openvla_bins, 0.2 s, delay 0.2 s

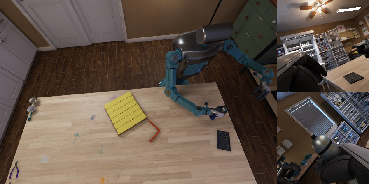R 698 116 1014, 81 -54 21, 58 71 -39, 0, tips 35 62 104, 20 37 71, 5 37 72. L 940 37 1029, -49 76 43, 11 -44 89, 36, tips 15 -21 124, 21 -73 126, 4 -72 125. Base. Camera 1157, -6 -45 -89

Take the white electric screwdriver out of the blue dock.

128 128 128 128 128 128 0 128 128 128 128 128 128 129 128 127 128 128 128 128 128 128 97 128 128 128 128 128 128 128 128 128 128 128 128
